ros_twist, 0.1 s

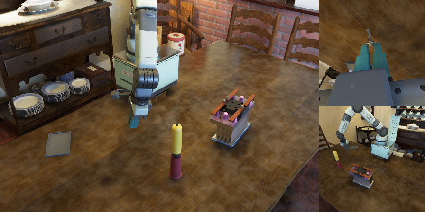R 287 -369 160, -30 -5 -95, 83 -52 -23, 10. Camera 1024 -1010 877, -57 61 -55, 73 68 0

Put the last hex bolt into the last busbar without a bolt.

twist: {linear: {x: 0.124, y: 0.147, z: 0.076}, angular: {x: -0.30, y: 0.31, z: 0.22}}
gripper: {position: 0.000}
